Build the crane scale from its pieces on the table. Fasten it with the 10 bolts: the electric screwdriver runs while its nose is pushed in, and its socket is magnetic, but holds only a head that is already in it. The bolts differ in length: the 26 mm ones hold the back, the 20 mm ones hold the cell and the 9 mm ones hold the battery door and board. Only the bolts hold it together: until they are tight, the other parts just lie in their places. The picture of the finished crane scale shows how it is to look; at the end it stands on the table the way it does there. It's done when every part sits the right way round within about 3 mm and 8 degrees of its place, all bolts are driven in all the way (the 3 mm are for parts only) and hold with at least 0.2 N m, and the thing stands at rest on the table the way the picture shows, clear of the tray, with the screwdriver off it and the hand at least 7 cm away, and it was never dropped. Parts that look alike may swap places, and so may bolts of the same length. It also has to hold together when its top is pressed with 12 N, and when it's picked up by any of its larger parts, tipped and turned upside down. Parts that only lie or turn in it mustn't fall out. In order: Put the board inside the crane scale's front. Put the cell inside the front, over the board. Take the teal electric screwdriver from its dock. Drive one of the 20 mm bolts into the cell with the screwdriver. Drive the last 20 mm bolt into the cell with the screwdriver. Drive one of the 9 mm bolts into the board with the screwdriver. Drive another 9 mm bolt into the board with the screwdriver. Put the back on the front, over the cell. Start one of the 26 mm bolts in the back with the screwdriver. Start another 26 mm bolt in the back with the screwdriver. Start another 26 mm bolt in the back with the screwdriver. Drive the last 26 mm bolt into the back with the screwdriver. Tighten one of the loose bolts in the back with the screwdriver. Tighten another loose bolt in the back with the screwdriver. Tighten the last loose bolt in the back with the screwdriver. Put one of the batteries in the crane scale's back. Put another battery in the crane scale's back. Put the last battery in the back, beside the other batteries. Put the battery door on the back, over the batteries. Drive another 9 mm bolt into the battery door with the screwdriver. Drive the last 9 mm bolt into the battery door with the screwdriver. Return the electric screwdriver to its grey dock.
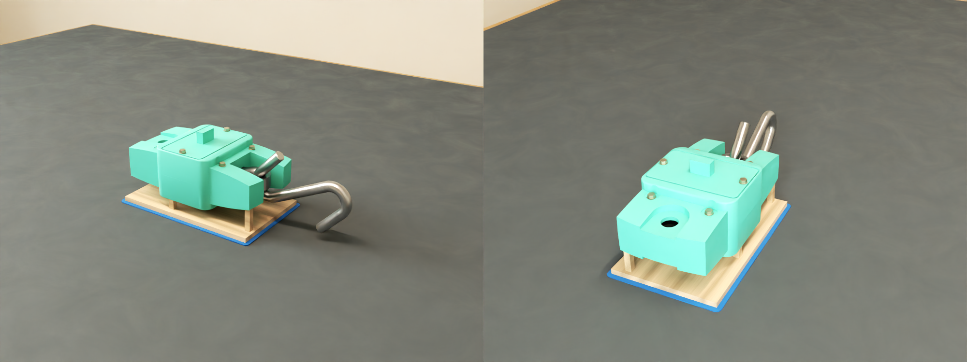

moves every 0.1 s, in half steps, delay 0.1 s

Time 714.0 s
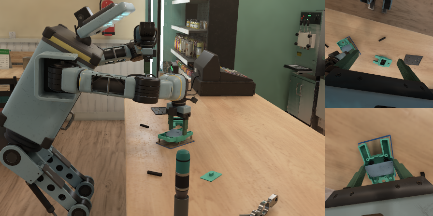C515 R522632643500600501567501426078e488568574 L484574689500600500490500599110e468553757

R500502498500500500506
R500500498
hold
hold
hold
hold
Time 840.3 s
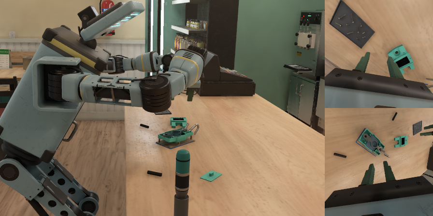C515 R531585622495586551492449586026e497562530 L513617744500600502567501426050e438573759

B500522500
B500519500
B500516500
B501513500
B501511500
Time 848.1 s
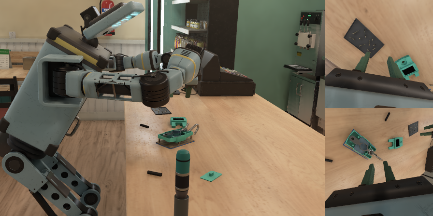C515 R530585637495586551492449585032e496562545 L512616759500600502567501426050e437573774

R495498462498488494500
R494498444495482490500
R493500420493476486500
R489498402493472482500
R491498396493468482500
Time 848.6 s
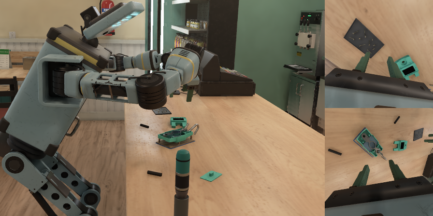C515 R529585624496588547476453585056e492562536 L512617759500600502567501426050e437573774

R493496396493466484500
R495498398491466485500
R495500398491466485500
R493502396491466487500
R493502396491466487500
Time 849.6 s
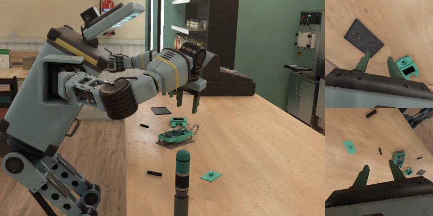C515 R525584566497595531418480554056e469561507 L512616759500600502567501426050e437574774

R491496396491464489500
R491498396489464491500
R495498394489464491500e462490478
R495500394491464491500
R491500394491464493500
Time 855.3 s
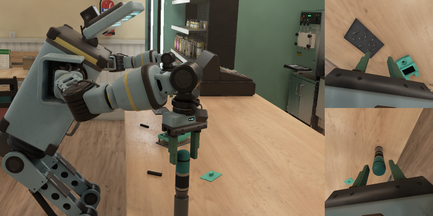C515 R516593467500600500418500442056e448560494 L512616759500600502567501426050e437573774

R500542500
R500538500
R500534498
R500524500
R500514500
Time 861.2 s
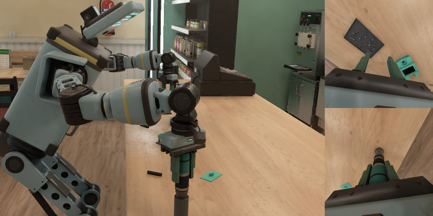C515 R516605467501600501418501442037e444562493 L512617759500600502567501426050e437573774

R498488498 L498500502500490500460
R496472498 L496502504500480500466
R498446500 L493506509500462500500
R502426502e516478507 L491512513500446498500
R504414502 L489514517500430498500
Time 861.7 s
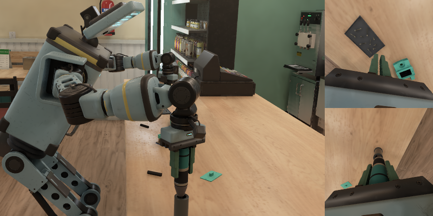C515 R515599466500600500418501442037e445561493 L511617760500600502579501438006e437573774

R504414502 L489514517500424498500
R503428508 L489514515498430500500
R501438514e515474509 L493508515498436500500
R500448526502496500500e500468504 L493510515500436500500e490506505
R499464550504492500500e486470497 L489514515500428498500
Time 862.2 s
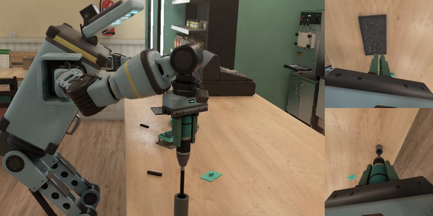C515 R516579468501600500418501442037e451555496 L509620764500600501600500499006e433573775

R497472574508490501500 L485516515500418500500
R496482592510488499500e478490493 L489506519500414498500
R499502598510486501500 L489514517500416500500
R503506604510486499500 L489512519500416500500
R505508610512486499500 L489512521500414498500
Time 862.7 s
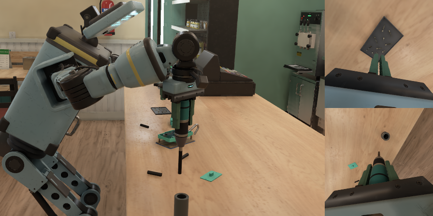C515 R516574491500600507426505433037e446552494 L506624769500600501567499574006e429575777

R505508610512484499500 L487516521500414498500
R503508610512484499500 L487516521498414500500
R501508612512486499500 L487516519498414500500e488492505
R503508610510486499500e515496507 L489514517500414498500
R503506606510486497500 L489512519500414498500
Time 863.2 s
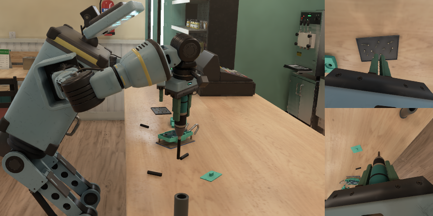C515 R517577517499599516434511425037e448553495 L503628774500600500499500600006e426574778

R501502606512486497500 L489514519500416500500
R501500608512486497500 L489514519500416500500
R501498610512484497500e531492516 L489514517500414500500
R499500610512484497500 L489514517500414500500
R497504610512486497500 L489514517500414500500
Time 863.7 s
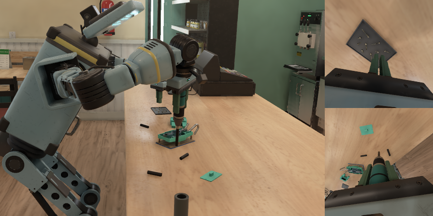C515 R517578550498597526447521418037e457551499 L500632779500600501421500561006e422573778

R499506608512486497500e538494524 L489514517500416498500
R499504608512486495500 L489514519500416498500
R501502608512486495500 L489514519498416500500
R501504610512486495500e549496537 L489512517498420500500
R503504610512486495500 L491510515500430500500
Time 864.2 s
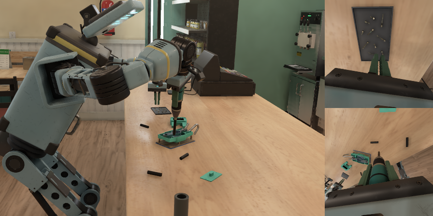C515 R517580576497594534458529414037e466550505 L497636784500600500400500493006e420573779

R503504608512488495500 L491508513500446500500
R503506610512488495500e550498551 L494506506500464500500
R505506610512486495500 L498502504500480500500e498502504
R505504606512486495500e548500557
R503506606512488495500
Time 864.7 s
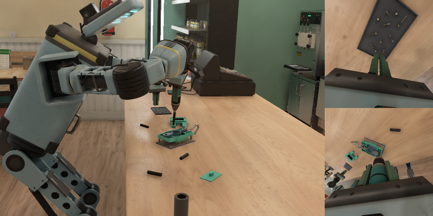C515 R518582606496591542470539413037e480550519 L495637787500600500413500450006e419572779

R505498606513488491500
R505508606512486493500e541506567 L498502498
R505500610512486493500 Le498506502
R503498610514488493500e535504576
R503500608514488493500 L498500500500500500500
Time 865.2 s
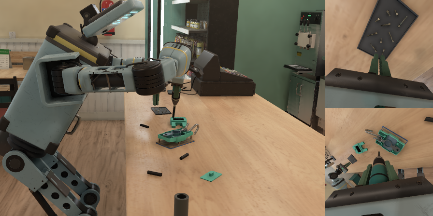C515 R519584635495586550484549414037e492551538 L495637787500600500413500450006e419572779

R505494608513488491500
R503508608512488493500
R503504610511490491500e518508585
R503498606511490491500
R501492598512490493500
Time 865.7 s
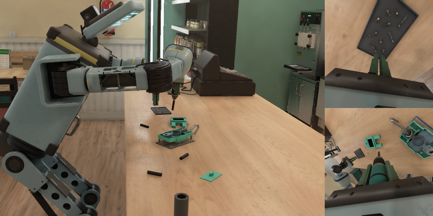C515 R520586665495581558497558418037e499553560 L495637787500600500413500450006e419573779

R501494582512490493500
R502498564510492493500
R501500542508496495500
R500498524
hold
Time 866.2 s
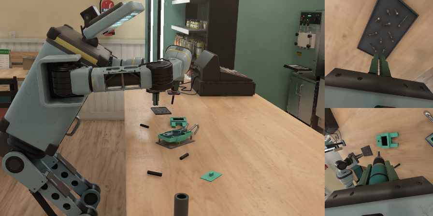C515 R520586685494577564506564423037e500555577 L495637787500600500413500450006e419573779

R502496502
hold
hold
L500500500
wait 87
L498504496
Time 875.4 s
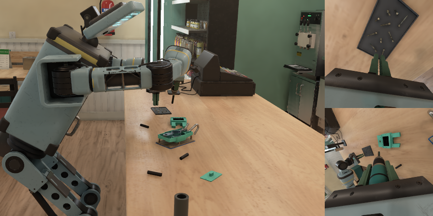C515 R520586686494577564506564424037e500555578 L495637787500600500413500450006e419573779

L495508492
L495512488
L495514486
L495516490
L498514496
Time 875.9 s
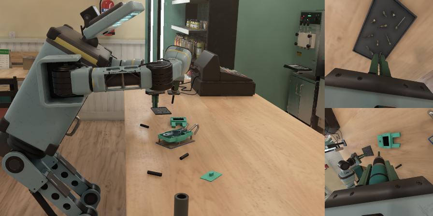C515 R520586686494577564506564424037e500555578 L494640784500600500413500450006e418573779

L500512500
L500508500
hold
hold
L500502500500500500497
hold
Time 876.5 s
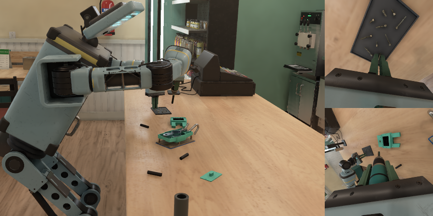C515 R520586686494577564506564424037e500555578 L493642784500600500413500450006e418573779

hold
hold
L500502500500500500497
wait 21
L500498500
L500492500
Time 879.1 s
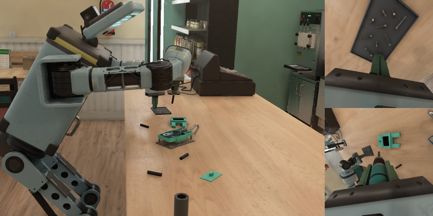C515 R520586686494577564506564424037e500555578 L493642784500600500413500450002e418573779

L500484500
L500478494498502500500
L505474480494504498500
L511474461488506499500
L520476437480510497500
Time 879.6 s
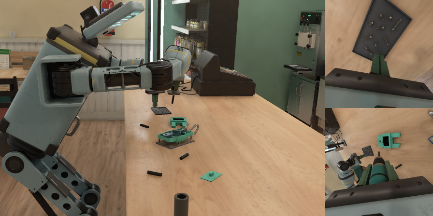C515 R520586686494577564506564424037e500555578 L494637781501600497412499452002e418572779

L528478414472516496500
L530480404468518494500
L531478400467518492500
L535478399467518492500
L537476399467516490500
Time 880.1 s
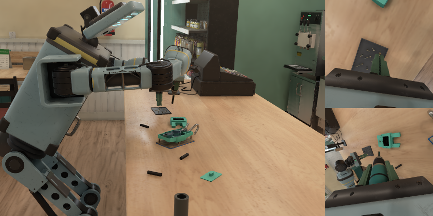C515 R520586686494577564506564424037e500555578 L501632759503596473407493465002e423576778

L535474397467516490500e533520488
L533474396467516488500
L531474398467516488500
L528476404469514488500
L524478416473510488500
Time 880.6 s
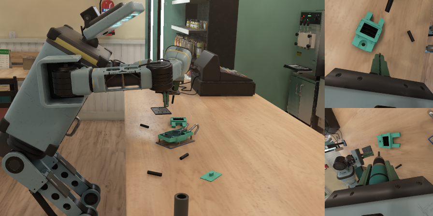C515 R520586686494577564506564424037e500556578 L511625731505583444402495482002e432583774

L518482433479508491500
L511488457487506493500
L505494478492504497500
L501498492
hold
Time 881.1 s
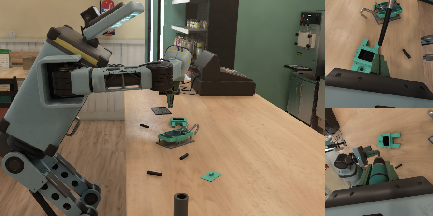C515 R520586686494577564506564424037e500556578 L515621715506572430400500490002e437588770

hold
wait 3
L500500500500500498500
hold
hold
hold
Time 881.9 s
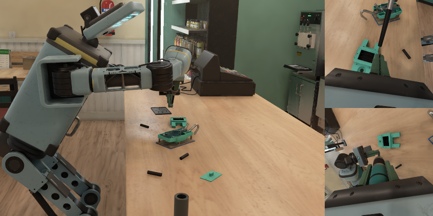C515 R520586686494577564506564424037e500556578 L515621715507571430400500490002e437588770

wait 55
R498498500
R496500502e500494500
R494506506
R493510511
R493512513
R495510512 L500498500
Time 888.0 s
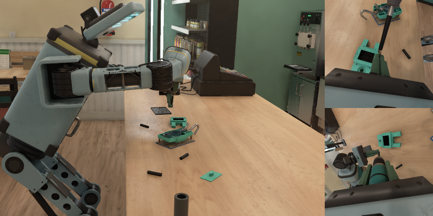C515 R519588688494577564507564424037e500555579 L515621715507571430400500490002e437588771

R497504510
R500500506
R500500502
hold
hold
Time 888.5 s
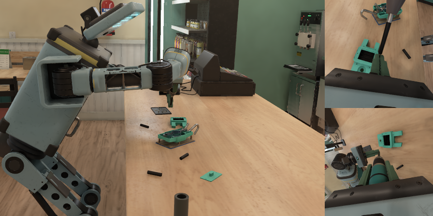C515 R518589690494577564506564424037e500556581 L515621715507572431400500490002e437588771

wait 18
R498500502
R498502504
R496504504
R496508506
R497510508
L500496498
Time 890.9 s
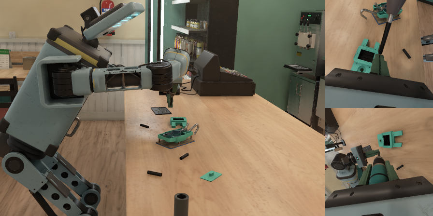C515 R518590690495577564506564424037e500556581 L515621715507572431400500490002e437588771

R496506506
R496508506
hold
L500496496498500500500
R500502504
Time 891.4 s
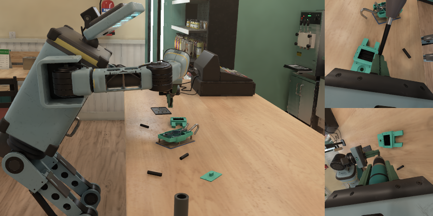C515 R518591691495576564506564424037e500557582 L515621716507572431400500490001e437588771

hold
R498500502502500500500
R500496496
R500494494
hold
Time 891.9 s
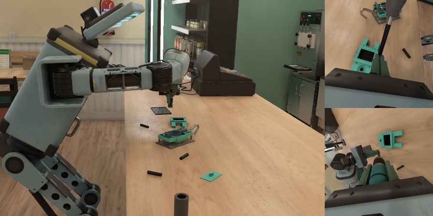C515 R518590691494576564507565424037e500557582 L515621716507572431400500490001e437588771

hold
hold
R500498500
hold
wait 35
L500500498500500500514
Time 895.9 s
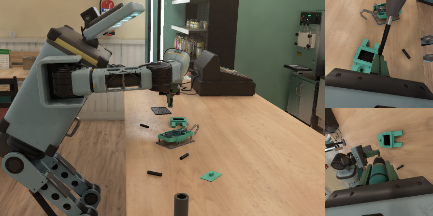C515 R518590690494576564507565424037e500557581 L515621715507572431400500490001e437588771

L500500498500500500508
hold
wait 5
L500500502
L500496506
R500496498 L501492510
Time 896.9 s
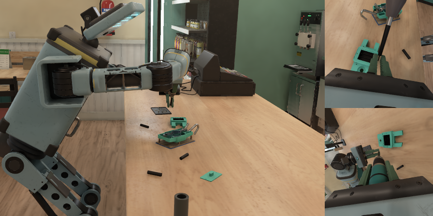C515 R518590690494576565507565424037e500557581 L515621715507572431400500490009e437588771

R500490494 L499486518502500500500e496484506
R499488490 L496484528504502498500
R499486482496500500500 L491494543512506495500
R496486468490500499500 L486510559522512493504
R494488446482500497500 L485526577533518490500
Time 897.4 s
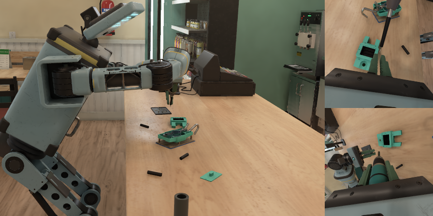C515 R518588688494577563507564423037e500555580 L514618722507575434400502492008e435585772

R491492422474500498500 L482540593541522487500
R485492403466500498500 L483546601545526489500
R481492391460498497500e491446456 L483546605546528493500
R478494387458498497500 L485542605546530495500
R478496385458500497500 L483540605546530495500
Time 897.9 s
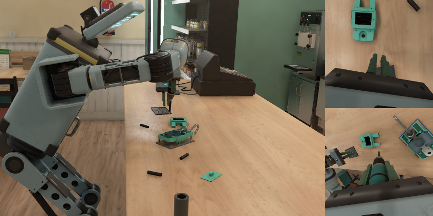C515 R515586666497592540509540409037e499545570 L510628747503593464402510517012e432580775

R479500389460500497500 L484538591540526497500
R481498397462500497500e486464465 L487530575532522500500
R487500419470500498500 L491520551524516500500
R490500445480500499500 L496512530516510501500
R496502470488500501500 L499506514
